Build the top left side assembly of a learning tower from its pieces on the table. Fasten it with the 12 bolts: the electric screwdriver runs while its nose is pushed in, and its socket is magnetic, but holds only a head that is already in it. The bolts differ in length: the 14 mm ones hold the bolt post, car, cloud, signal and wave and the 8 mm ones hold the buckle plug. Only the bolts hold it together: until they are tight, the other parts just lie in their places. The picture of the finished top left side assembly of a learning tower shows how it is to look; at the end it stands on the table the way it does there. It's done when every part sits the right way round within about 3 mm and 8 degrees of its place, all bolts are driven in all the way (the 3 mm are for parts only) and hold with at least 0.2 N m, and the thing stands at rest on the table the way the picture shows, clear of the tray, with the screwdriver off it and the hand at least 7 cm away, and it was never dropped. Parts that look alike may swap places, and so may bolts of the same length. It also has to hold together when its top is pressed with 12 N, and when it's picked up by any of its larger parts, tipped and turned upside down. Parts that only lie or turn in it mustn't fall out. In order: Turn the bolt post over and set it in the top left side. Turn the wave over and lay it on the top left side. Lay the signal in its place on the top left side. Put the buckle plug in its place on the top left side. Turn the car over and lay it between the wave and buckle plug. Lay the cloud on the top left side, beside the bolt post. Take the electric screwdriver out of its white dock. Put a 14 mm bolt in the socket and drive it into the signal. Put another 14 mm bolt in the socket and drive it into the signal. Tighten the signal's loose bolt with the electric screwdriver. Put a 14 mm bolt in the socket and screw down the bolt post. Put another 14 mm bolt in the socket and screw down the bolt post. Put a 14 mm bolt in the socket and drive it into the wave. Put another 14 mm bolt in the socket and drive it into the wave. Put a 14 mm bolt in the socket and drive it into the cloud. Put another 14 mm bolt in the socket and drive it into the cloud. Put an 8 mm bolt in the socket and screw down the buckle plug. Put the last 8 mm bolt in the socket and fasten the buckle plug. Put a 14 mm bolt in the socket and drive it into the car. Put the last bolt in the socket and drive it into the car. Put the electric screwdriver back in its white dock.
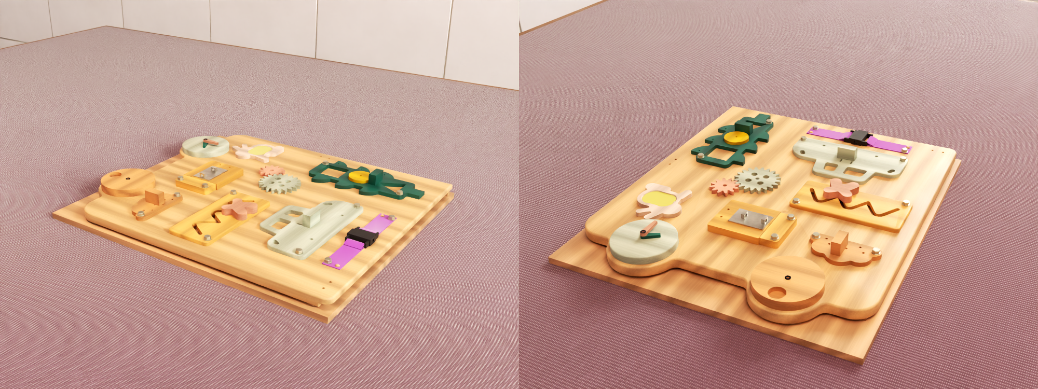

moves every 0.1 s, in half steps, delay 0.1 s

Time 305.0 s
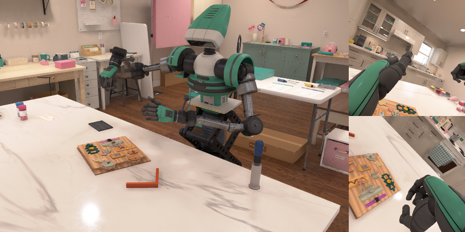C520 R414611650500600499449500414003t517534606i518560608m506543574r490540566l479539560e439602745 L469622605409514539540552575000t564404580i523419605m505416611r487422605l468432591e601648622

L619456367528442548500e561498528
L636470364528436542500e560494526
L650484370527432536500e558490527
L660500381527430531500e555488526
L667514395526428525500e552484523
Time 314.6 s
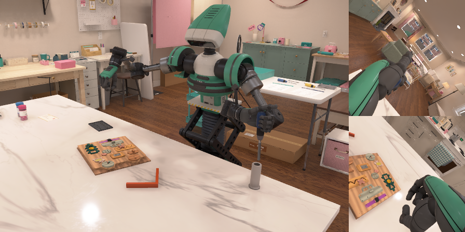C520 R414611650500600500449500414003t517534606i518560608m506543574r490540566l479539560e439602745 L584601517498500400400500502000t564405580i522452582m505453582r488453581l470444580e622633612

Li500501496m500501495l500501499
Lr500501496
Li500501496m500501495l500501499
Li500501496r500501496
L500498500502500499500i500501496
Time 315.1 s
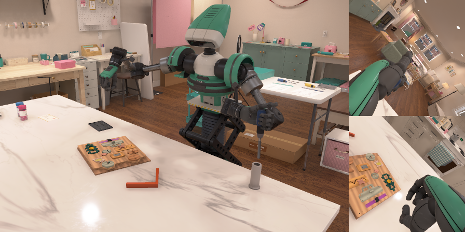C520 R414611650500600500449500414003t517534606i518560608m506543574r490540566l479539560e439602745 L584600517498500400400500502000t564405580i522453581m505454581r488455580l470446580e622633611

Li500501496m500501495r500501496l500501499
hold
Li500501496r500501496
Lm500500494l501501499
Li500501495r500501496
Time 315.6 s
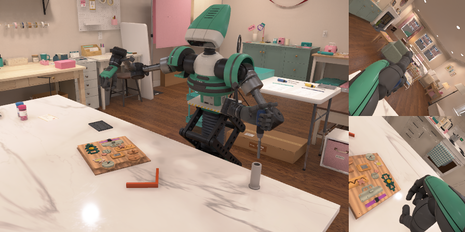C520 R414611650500600500449500414003t517534606i518560608m506543574r490540566l479539560e439602745 L584600517498500400400500502000t565405580i522454581m505456580r488457579l470447579e622632611

hold
Lm500500494l500501499
Li500501495r500501496
hold
Lm500500494l500501499
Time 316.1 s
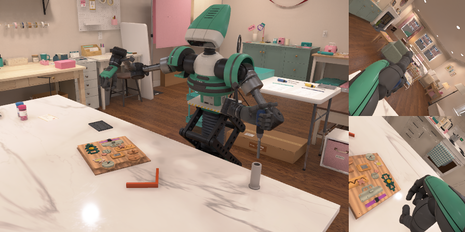C520 R414611650500600500449500414003t517534606i518560608m506543574r490540566l479539560e439602745 L584600517498500400400500502000t565405580i522455580m505457580r489458578l471448579e622632611

Lr500501496
Li500501495
Lm500500494r500500495l500501499
Lr500500495
hold
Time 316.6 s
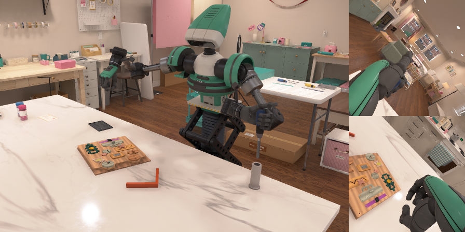C520 R414611650500600500449500414003t517534606i518560608m506543574r490540566l479539560e439602745 L584600517498500400400500502000t565405580i522456580m505458579r489459578l471449578e622632611

Lr500500495l500501499
hold
hold
Lr500500495l500501498
Lm500500494
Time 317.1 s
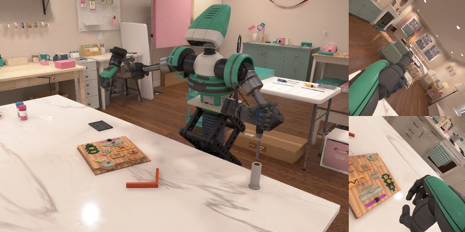C520 R414611650500600500449500414003t517534606i518560608m506543574r490540566l479539560e439602745 L584600517498500400400500502000t565405580i522457579m505458579r489460577l471450578e622632611

hold
Lr500500495
Li500500495
Lr500500495
Lm500499494
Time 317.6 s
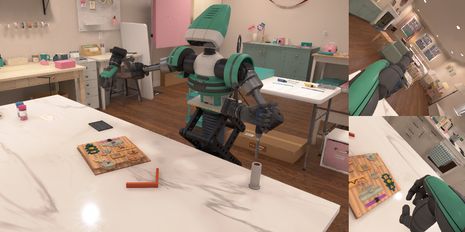C520 R414611650500600500449500414003t517534606i518560608m506543574r490540566l479539560e439602745 L584600517498500400400500502000t565405580i521457579m505459578r489461576l470451577e622632611

Li500500495
Lr500500495l501501499
hold
hold
Li501500495l500501498
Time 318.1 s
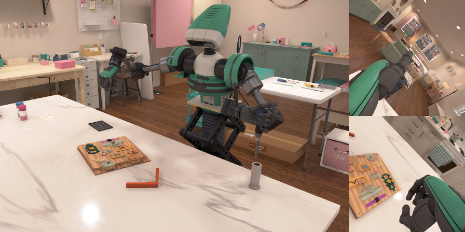C520 R414611650500600500449500414003t517534606i518560608m506543574r490540566l479539560e439602745 L584600517498500400400500502000t565405580i521457579m505459578r489461576l471452577e622632611

hold
hold
Li500500495m500499494r500500495
hold
hold
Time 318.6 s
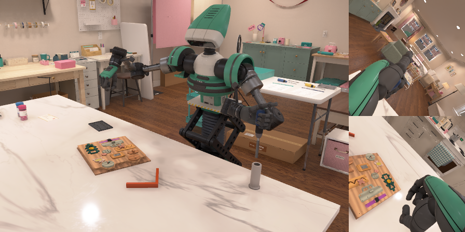C520 R414611650500600500449500414003t517534606i518560608m506543574r490540566l479539560e439602745 L584600517498500400400500502000t565405580i522458579m505459578r489462576l471452577e622632611

Lm500499494r500500495
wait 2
Li500500494
hold
Lr500500495
Lm500499494l500501498
hold
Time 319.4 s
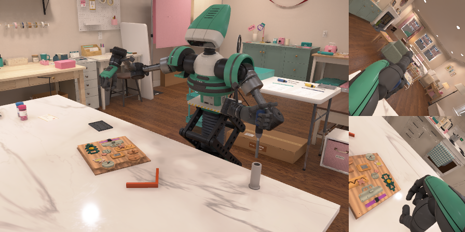C520 R414611650500600500449500414003t517534606i518560608m506543574r490540566l479539560e439602745 L584600517498500400400500502000t565405580i522458578m505459578r489462575l471452576e622632611

hold
Lr500500495
hold
R501500502 L498498501
R504510509 L491492500499504503500m500499494
R509522518 L479484502496510504500
R515542530 L462470505491518509500i500500494
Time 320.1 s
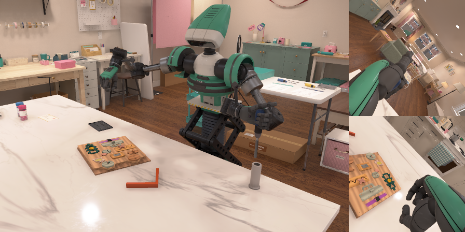C520 R415613651500600500449500414003t517534606i518560608m506543574r490540566l479539560e439602746 L583599517496499400400499504000t565405580i522458578m505460578r489463575l471453576e621633611

R522560545 L445462507487524513500
R527574554 L434460506485528514500r500500495
R528578556 L430462508484532517500m500499493l500501498
R529580555 L429468511485534519500t499499500
R532578556 L429474515487534520500r500500495e489504496
